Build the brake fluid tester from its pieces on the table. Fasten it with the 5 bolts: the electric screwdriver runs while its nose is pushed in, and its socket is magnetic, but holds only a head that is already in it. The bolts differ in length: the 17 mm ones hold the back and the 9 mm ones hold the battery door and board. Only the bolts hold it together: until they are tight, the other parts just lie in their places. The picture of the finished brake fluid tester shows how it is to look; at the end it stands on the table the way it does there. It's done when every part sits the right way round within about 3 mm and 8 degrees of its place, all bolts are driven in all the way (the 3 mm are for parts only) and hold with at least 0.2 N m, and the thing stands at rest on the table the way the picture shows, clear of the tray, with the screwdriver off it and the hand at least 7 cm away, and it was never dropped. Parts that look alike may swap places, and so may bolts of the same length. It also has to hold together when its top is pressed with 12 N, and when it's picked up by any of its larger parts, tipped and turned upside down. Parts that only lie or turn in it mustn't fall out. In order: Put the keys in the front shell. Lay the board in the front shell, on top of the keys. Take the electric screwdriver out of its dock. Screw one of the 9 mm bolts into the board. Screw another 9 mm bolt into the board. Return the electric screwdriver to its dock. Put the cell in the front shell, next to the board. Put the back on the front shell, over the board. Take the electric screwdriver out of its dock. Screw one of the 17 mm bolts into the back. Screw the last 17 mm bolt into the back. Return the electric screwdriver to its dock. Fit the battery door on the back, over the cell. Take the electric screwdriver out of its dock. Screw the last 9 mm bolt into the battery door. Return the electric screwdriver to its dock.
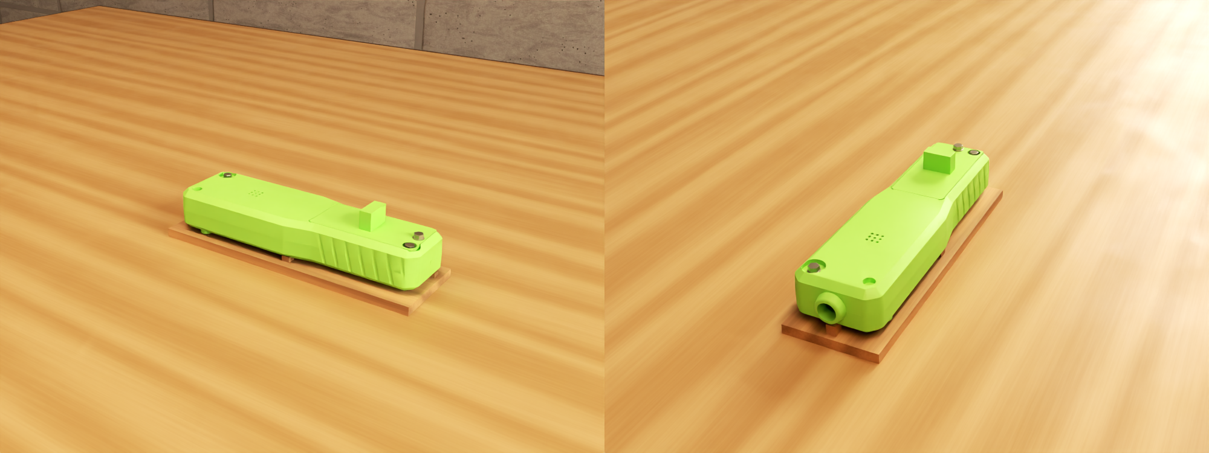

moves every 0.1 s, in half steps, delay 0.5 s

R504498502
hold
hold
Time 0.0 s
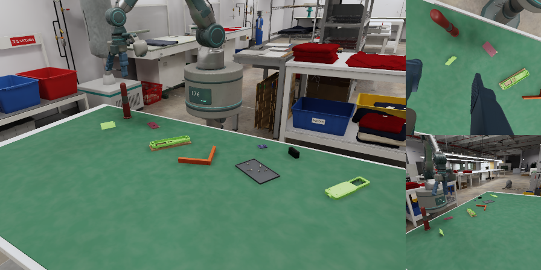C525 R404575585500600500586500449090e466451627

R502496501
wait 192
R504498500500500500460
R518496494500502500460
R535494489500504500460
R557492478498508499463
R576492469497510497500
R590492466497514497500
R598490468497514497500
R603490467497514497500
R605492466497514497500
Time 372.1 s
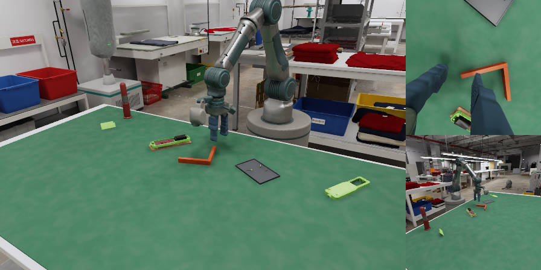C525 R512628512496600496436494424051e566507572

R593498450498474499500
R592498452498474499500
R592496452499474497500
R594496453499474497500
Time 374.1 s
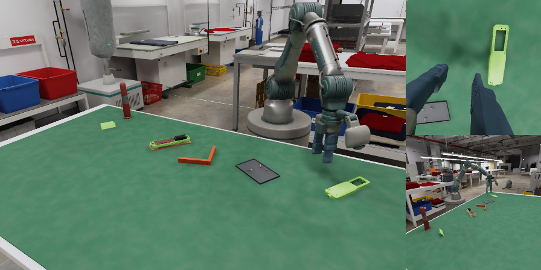C525 R607625460501600491523491403051e600514548

R539498480498488499500
R524496489499492497500
R513496495
hold
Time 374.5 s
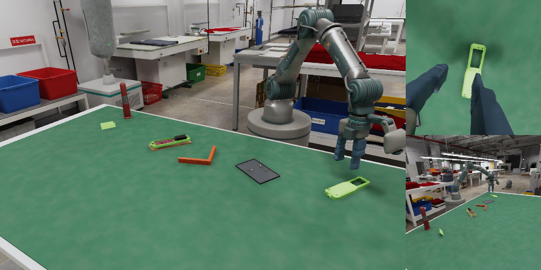C525 R624626450503600491539491408051e607520541

hold
hold
hold
hold
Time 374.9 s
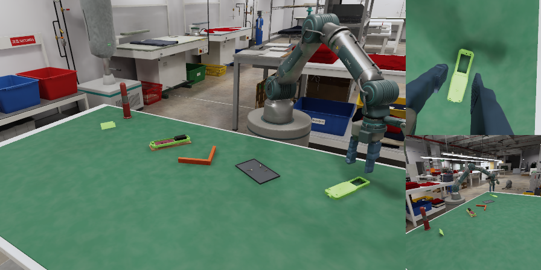C525 R630626447504600491545490411051e610523538

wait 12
R498500504
R497510503
R495524507
R494540508
R496548509
R498544506
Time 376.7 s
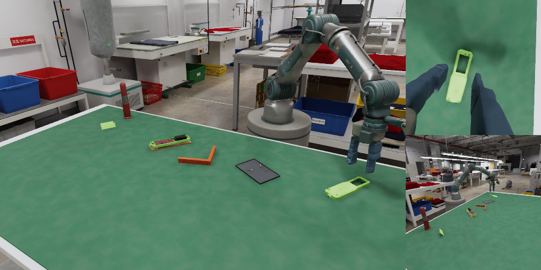C525 R631626447505599491545490411051e610523538

R501530503497498501500
R501518503
R501512503
hold
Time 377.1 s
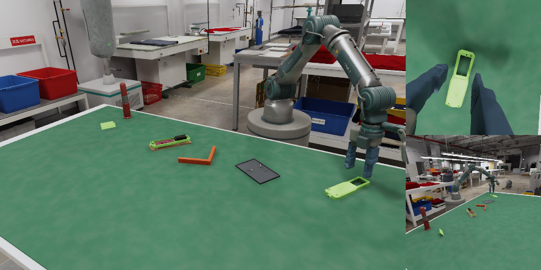C525 R630634448505599491545490411051e610525536

hold
hold
hold
hold
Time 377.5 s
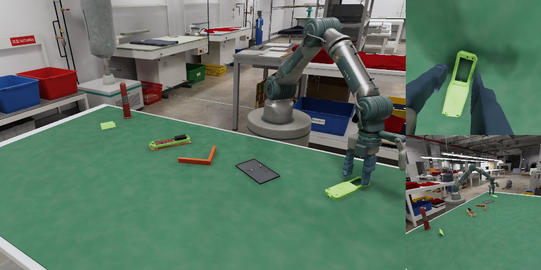C525 R630639448504599490546489412051e610526535

hold
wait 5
R499500502
R498504504
R498508504
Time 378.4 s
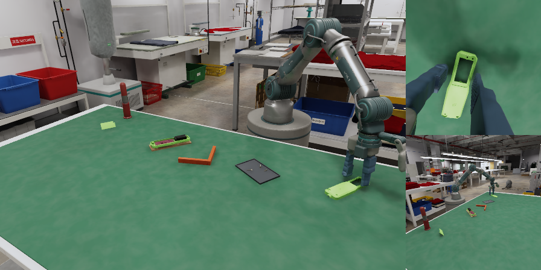C525 R630639448504599490546489412051e610526535

R499506502
R499506502
R499506502
R499506502
R499504502
R502504501
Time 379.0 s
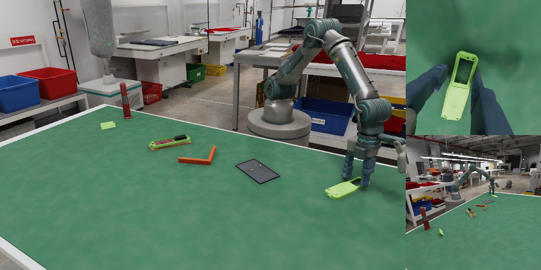C525 R630641448504599490546489412051e610527534

hold
R501500503
hold
R498500504
